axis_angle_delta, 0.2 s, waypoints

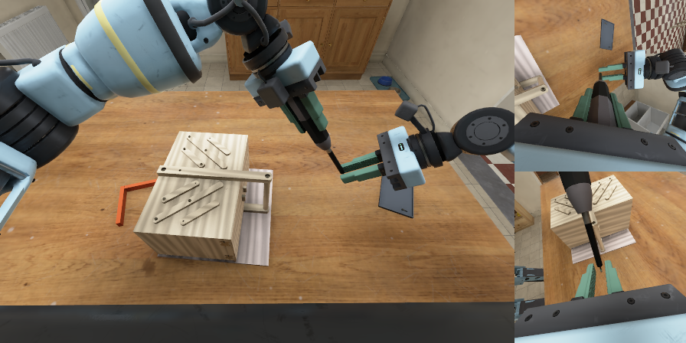R 454 -193 223, 14 75 -65, 98 -20 -2, 18. L 474 -97 338, -14 -59 -80, -49 -66 57, 29. Base. Camera 173 -1 582, 62 0 -78, -1 -100 0

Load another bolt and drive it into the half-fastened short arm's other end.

right position: -0.2 -0.9 0.7; rotation: -0.89 0.35 0.30 0.4
left position: 0.3 1.3 1.7; rotation: 0.58 -0.79 -0.18 0.2; gripper: 0.0
base: 0.0 0.0 0.0
